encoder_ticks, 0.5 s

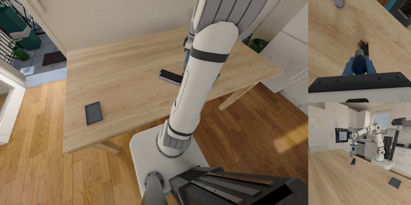R joints 35 14 104 0 62 105, 453 -272 967, 0 -1 -100, -66 75 -1, 29. Torso joints 380. Base. Camera -13 126 1396, 48 -18 -86, -35 -94 0
2441,2206,3230,2044,2754,3238,29,380,0,0,2048

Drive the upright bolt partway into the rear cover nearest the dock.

2441,2205,3230,2044,2756,3238,0,380,0,0,2048
